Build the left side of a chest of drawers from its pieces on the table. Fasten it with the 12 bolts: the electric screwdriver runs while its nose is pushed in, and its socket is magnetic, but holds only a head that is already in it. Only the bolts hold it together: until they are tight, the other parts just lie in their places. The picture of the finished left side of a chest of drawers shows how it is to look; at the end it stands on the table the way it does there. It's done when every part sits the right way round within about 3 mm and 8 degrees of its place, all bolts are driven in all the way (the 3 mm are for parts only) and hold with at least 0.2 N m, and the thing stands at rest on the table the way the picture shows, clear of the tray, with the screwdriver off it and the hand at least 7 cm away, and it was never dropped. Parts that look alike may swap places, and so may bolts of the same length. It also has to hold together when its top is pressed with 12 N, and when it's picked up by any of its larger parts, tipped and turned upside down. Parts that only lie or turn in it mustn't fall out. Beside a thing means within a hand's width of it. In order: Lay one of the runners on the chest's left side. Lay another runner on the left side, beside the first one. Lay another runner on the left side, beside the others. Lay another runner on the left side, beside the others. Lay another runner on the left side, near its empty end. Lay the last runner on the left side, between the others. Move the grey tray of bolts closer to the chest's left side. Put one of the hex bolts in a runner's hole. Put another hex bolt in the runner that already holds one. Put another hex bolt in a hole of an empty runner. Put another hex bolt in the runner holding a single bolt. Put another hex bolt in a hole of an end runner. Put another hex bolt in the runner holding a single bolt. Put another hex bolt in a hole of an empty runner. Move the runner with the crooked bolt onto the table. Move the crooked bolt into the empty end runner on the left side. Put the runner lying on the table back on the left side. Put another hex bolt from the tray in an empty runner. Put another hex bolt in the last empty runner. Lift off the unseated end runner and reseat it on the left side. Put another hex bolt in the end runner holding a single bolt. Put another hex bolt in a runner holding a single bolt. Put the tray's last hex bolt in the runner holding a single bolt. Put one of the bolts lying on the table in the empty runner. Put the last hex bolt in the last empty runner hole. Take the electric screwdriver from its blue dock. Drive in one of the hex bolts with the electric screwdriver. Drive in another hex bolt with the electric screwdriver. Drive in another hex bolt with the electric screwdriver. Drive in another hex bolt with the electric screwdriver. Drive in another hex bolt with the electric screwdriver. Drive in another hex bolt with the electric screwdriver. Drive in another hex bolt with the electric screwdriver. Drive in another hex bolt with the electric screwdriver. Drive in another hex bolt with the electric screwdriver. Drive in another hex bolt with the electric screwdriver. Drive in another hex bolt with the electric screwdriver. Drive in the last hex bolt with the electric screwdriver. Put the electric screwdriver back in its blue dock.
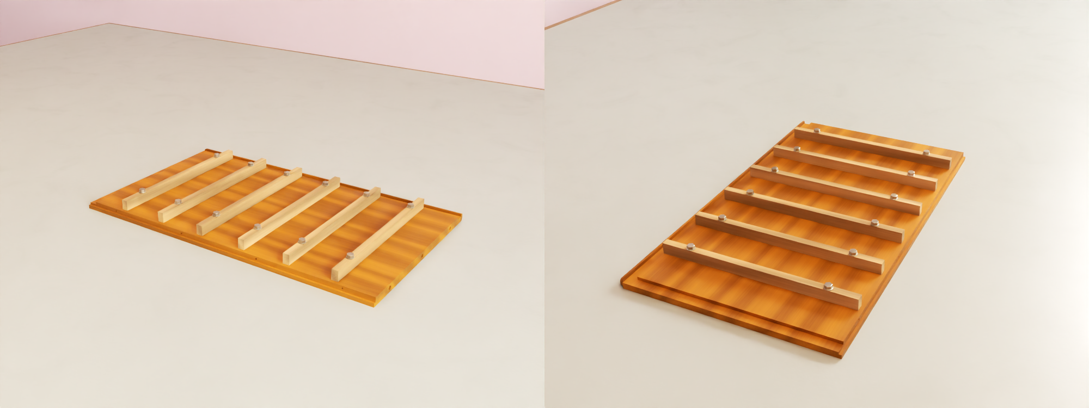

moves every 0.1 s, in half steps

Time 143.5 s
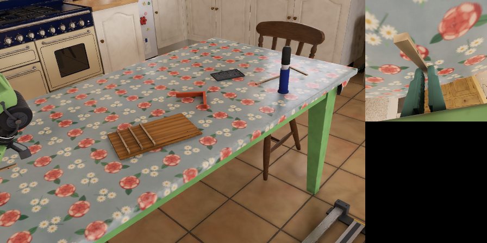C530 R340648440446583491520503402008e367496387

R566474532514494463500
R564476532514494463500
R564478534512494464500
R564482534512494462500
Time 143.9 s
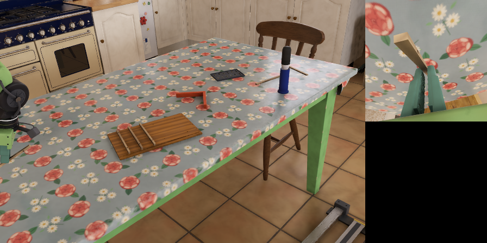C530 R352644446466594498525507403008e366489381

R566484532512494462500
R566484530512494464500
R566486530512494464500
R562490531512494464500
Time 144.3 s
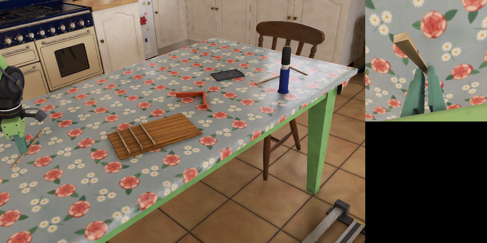C530 R368640454495600506532507406008e364486379

R557492529513494466500
R557492527511494468500
R557492525511494470500
R555494528511494470500
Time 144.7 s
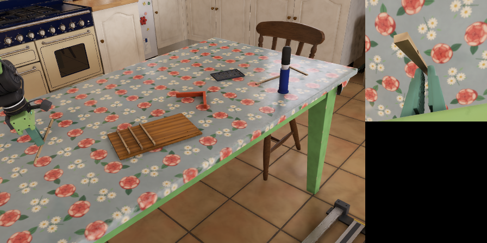C530 R381638460517597515538507408008e363486379

R553496526509494470500
R553498526509494470500
R557498527511496468500
R559500527511496468500
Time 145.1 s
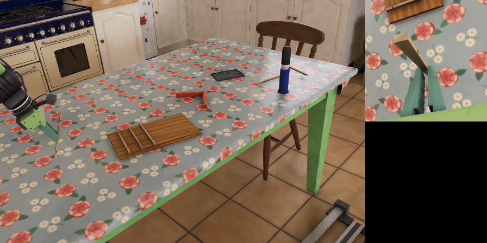C530 R391637465534591522542506410008e363488381

R559504529511494468500
R562506531511494468500
R555514528511496470500
R542522522510496474500
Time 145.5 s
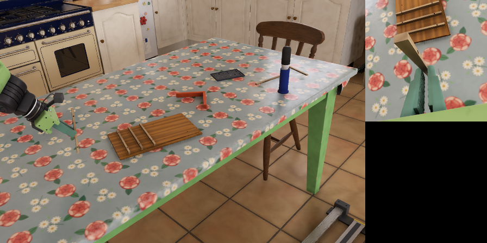C530 R405637472554578531547503412008e364494386

R527526514505496483500
R514526510502498489500
R505520505
R500518502
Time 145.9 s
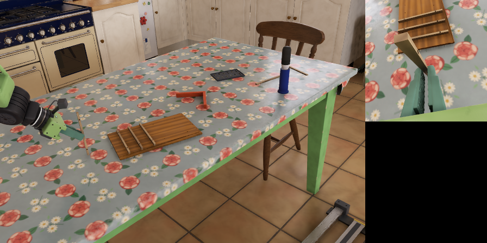C530 R408642474560572534549501413008e364500390

R500510500
R500504500
hold
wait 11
R500502498500500500522
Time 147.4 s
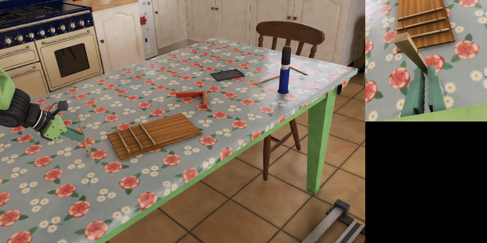C530 R408644474560572534549501413008e364501391

hold
hold
hold
hold
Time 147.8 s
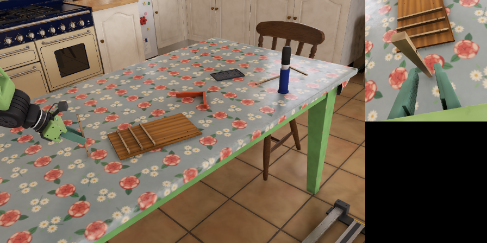C530 R408644474560572534549501413030e364501391

R500500502500504500500
R500500502500508500500
R500500500500516500500
R502500500500524500500
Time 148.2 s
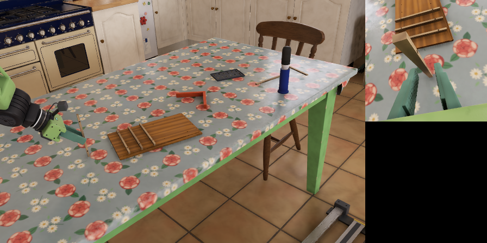C530 R408644474562572531543501410030e363502392

R500500500500532500500
R500502498500536500500
R498502498500538500500
R500500500500538498500
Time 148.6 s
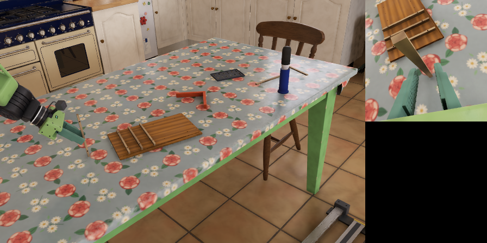C530 R408644474568572514519501402030e361507395

R500500498500540498500
R500500498500540500500
R500500498500538500500
R500502498500538500500
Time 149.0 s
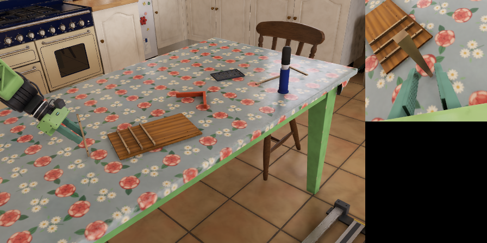C530 R408644474569572494490502400030e360514400

R500504498500538500500
R500500498500538498500
R500500498498538498500
R500502500498540500500
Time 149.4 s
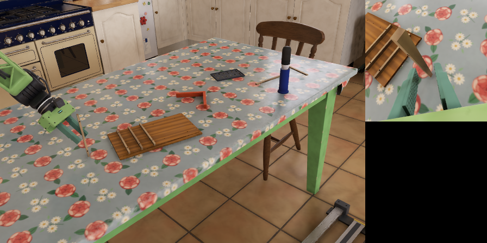C530 R407644473565572475463501407030e361522404

R502502500500540500500
R502500498500538500500
R500500498500538500500
R500500498500538500500
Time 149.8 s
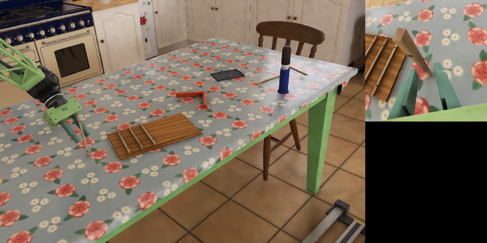C530 R407644473555572458438501422030e365530408

R500500498500538500500
R500500498500538500500
R500500500498534500500
R500500498498530500500
